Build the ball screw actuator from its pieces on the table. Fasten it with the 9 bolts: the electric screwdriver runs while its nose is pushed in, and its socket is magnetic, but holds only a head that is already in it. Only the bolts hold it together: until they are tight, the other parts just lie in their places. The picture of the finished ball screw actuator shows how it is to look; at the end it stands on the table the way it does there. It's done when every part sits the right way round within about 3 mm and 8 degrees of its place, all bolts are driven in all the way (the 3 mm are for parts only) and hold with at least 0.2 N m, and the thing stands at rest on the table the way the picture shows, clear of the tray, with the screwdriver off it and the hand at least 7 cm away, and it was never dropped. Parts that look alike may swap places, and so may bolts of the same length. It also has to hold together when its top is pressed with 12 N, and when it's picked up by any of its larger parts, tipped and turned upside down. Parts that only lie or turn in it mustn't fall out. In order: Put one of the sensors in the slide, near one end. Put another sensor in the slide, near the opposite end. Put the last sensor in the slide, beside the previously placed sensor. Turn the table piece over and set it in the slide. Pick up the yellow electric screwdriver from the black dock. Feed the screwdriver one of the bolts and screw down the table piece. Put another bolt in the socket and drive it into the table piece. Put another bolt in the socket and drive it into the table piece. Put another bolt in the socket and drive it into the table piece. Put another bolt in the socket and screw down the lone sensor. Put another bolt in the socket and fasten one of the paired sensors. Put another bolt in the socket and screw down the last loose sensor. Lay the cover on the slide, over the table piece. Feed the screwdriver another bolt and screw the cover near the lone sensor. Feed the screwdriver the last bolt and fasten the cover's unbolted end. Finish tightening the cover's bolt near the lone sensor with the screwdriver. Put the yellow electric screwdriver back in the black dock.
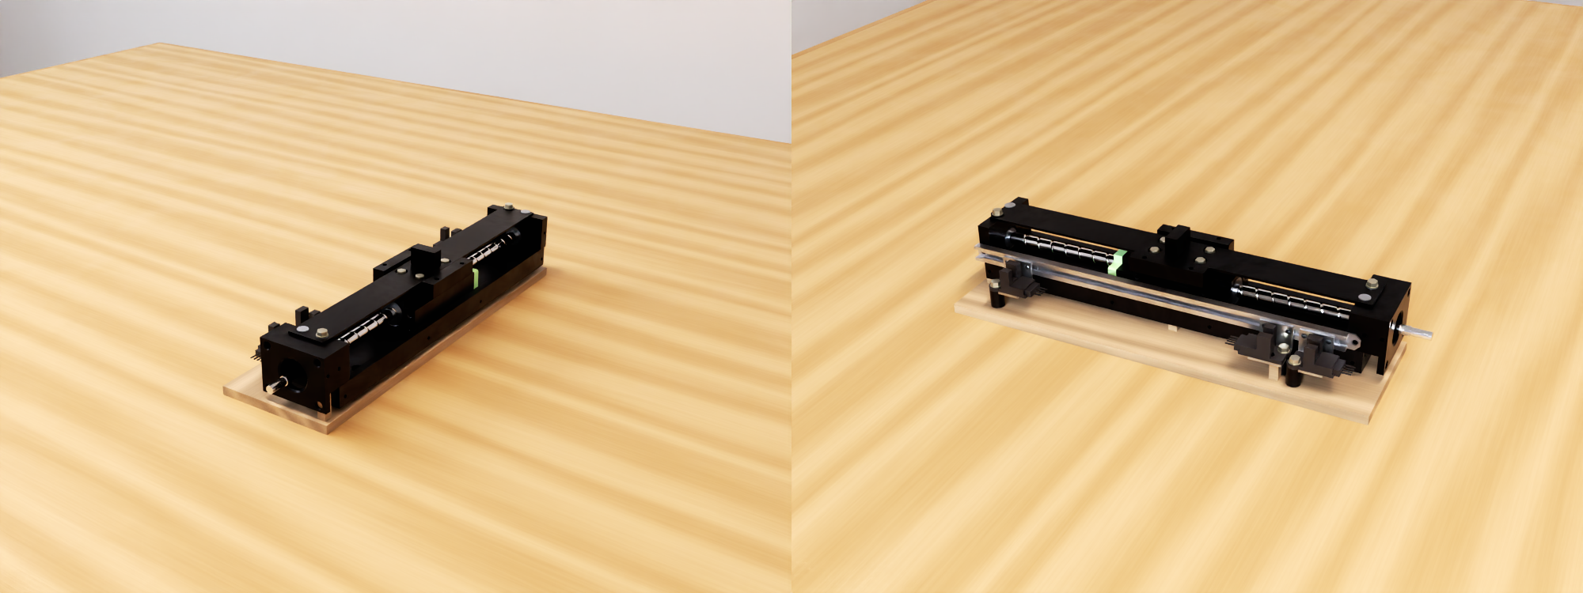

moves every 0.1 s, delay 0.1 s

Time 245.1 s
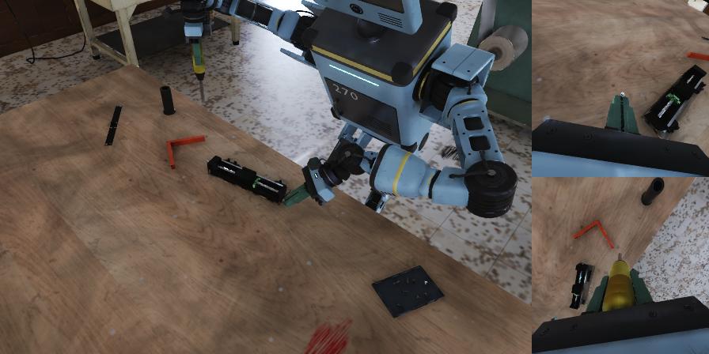C543 R446643542500600500499500600035e460619611 L512694438421560488485500599002e619645402

L500498500499507518500
L500498500498506519500
L501499500499504515500
L501500500500502508500
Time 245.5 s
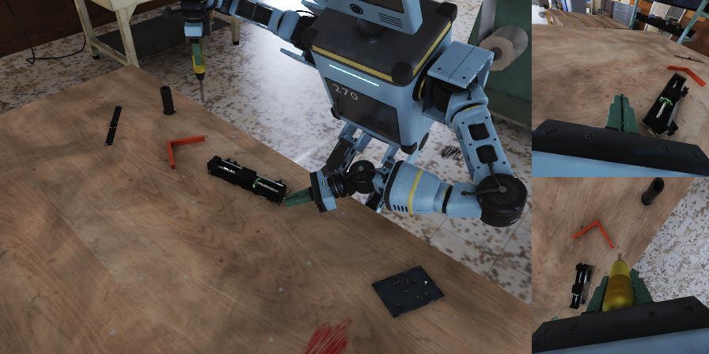C543 R446643542500600500499500600035e460619611 L512693438407536496495500600002e630657405

hold
hold
hold
hold
hold
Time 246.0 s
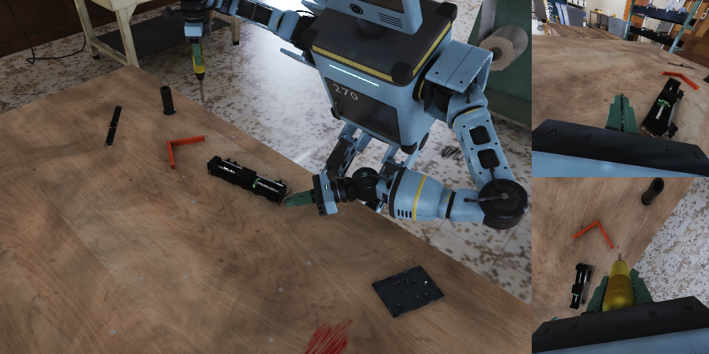C543 R446643542500600500499500600035e460619611 L512693438405530497497500600002e633661407

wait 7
R502499497499499500500
R507498490499497500500
R513499482500494500500
R519500472501491500500
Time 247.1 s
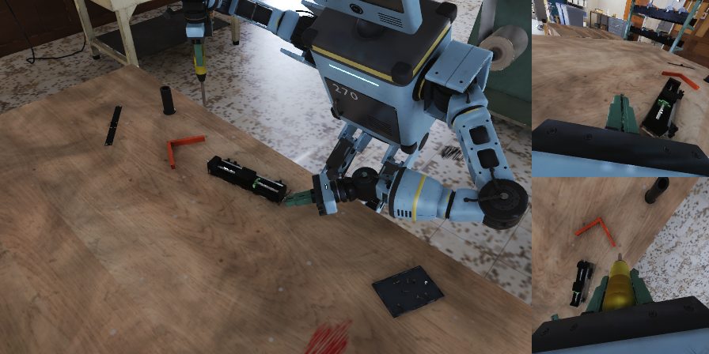C543 R448643539500600499496501600035e460618610 L512693438405530497497500600002e633661407

R523500464500489500500
R524500462500488500500
R525500461500487500500
R526501461500487500500
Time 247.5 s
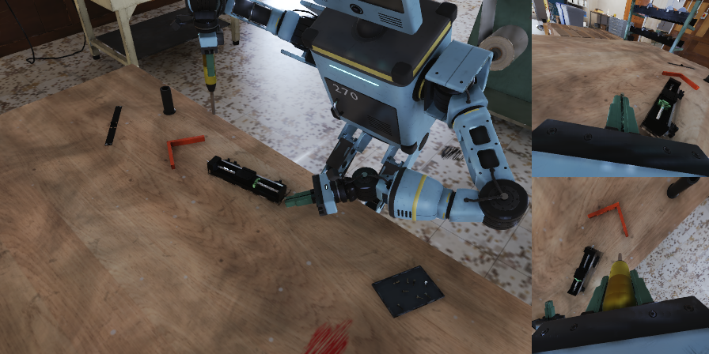C543 R458643523500600500479500598035e456613599 L512693438405530497497500600002e633661407

R527501461499487500500e496485464
R527500461499487500500
R527499461500487500500
R527500460500487500500
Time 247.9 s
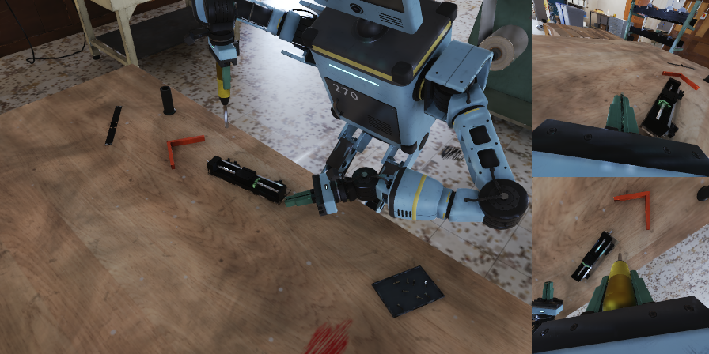C543 R470644506500600500460500591035e454607582 L512693438405530497497500600002e633661407

R527501460499487500500e504490458
R526501460499487500500
R526502461500487500500
R526502460500487500500
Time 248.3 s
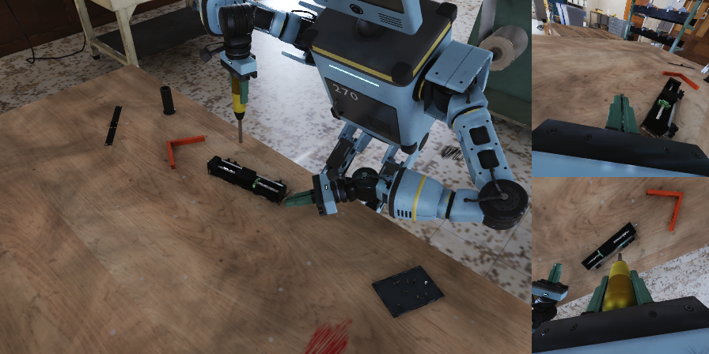C543 R481645488500600500442500582035e455603562 L512693438405530497497500600002e633661407

R527502460499487500500e513495457
R528502461499487500500
R528502462500487500500
R527503461500487500500
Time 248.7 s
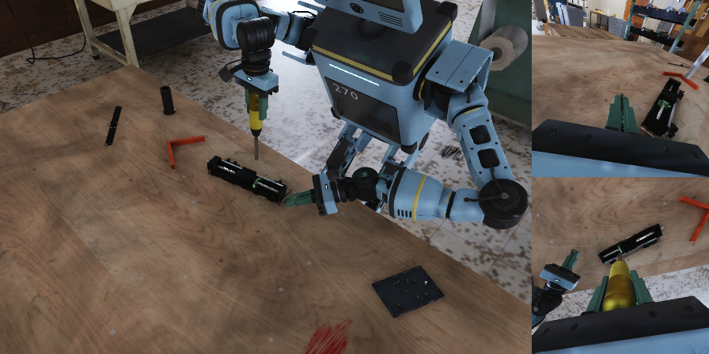C543 R494647471500600500427500568035e461602543 L512693438405530497497500600002e633661407

R526503461499487500500
R526501461499487500500
R525500461500488500500
R523502463500489500500
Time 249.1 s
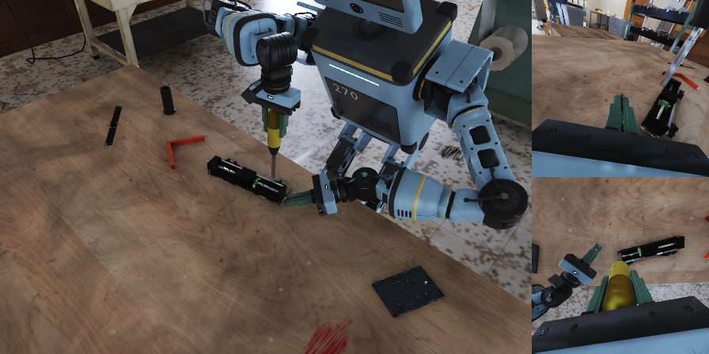C543 R505648453501600500415500552035e471603525 L512693438405530497497500600002e633661407

R519502468499490500500
R513500478499493500500
R507499488499496500500
R502498496
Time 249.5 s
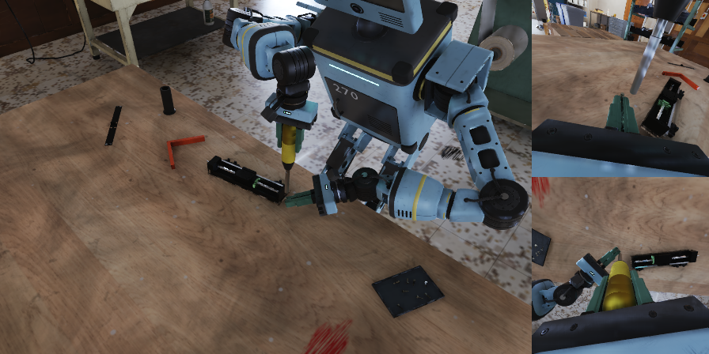C543 R513649441501600500409500541035e482605512 L512693438405530497497500600002e633661407

R500498499
hold
hold
hold
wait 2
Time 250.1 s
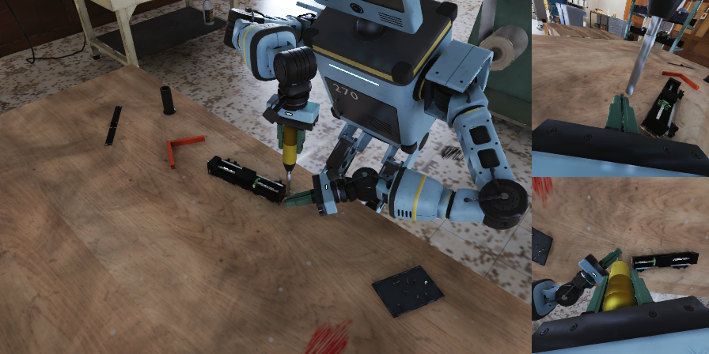C543 R513649441501600500408501540035e483605511 L512693438405530497497500600002e633661407

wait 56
R499500498
R497501495
R497503495
R497503497
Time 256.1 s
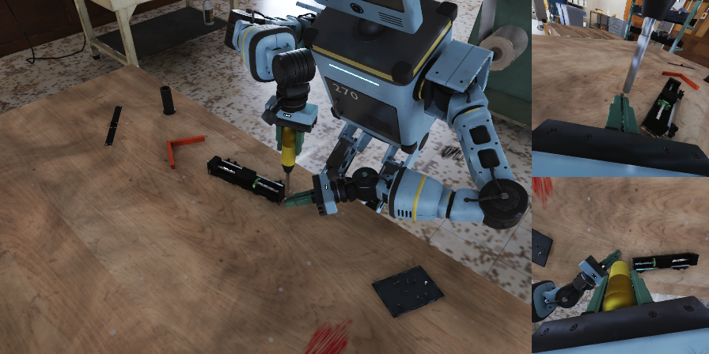C543 R512649439501600500408501540035e484605510 L512693438405530497497500600002e633661407

R498503499 L500499500
R499502500
hold
R500499500
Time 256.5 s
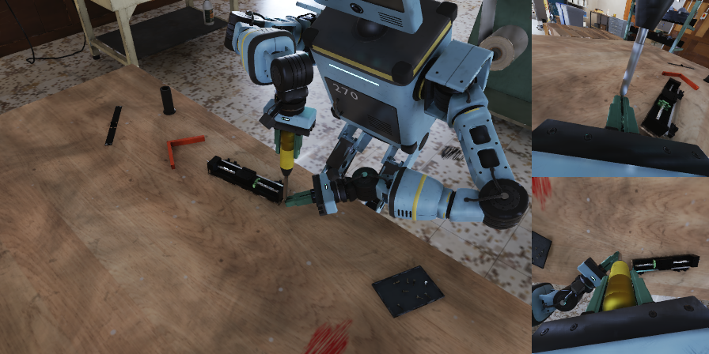C543 R512651439501600500408501540035e483606510 L512693438405530497497500600002e633660407

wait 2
R501499500500500501500
hold
R500499501
hold
